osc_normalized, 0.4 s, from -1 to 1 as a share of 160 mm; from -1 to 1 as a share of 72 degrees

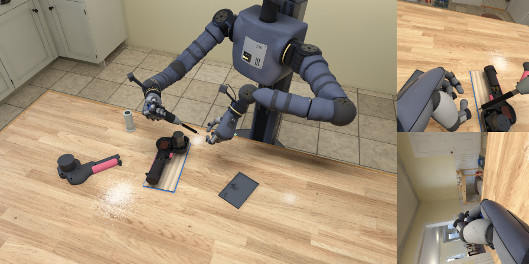R 689 56 342, -1 85 53, 83 31 -47, 0, tips 35 65 102, 20 40 67, 5 37 69, -9 31 65, -22 29 64. L 557 148 186, 27 -65 -71, -72 -63 29, 4, tips 18 -33 106, 18 -61 108, 6 -43 74, -10 -40 66, -21 -39 60. Base. Camera 1151 725 1016, -49 -52 -70, -73 69 0

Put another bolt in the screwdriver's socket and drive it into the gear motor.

[-0.545, -0.035, -0.058, -0.148, -0.290, 0.111, 1.00, 0.000, 0.000, 0.000, 0.000, 0.000, 0.000, 0.000, 0.000, 0.000, 0.000, 0.000, 0.000, 0.000, 0.000, 0.000, 0.000, 0.000, 0.000, 0.000, 0.000, 0.000, 0.92, 0.000, 0.000, 0.000, 0.000, 0.000, 0.000, 0.000, 0.000, 0.000, 0.000, 0.000, 0.000, 0.000, 0.000, 0.000, 0.000, 0.000, 0.000]
